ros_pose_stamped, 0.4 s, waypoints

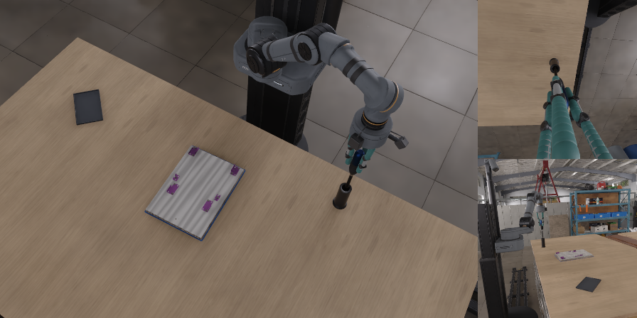R 364 473 256, 1 0 -100, -69 -72 -1, 30. Base. Camera 1205 568 1475, -46 -27 -84, -52 85 2
pose: {position: {x: 0.3640, y: 0.4727, z: 0.2565}, orientation: {x: -0.928, y: 0.373, z: -0.005, w: 0.003}}
gripper: {position: 0.0303}
base: {forward: 0.0000, left: 0.0000, turn_left: 0.000}

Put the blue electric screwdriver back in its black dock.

pose: {position: {x: 0.3637, y: 0.4720, z: 0.2082}, orientation: {x: -0.928, y: 0.373, z: -0.004, w: 0.003}}
gripper: {position: 0.0098}
base: {forward: 0.0000, left: -0.0002, turn_left: 0.000}
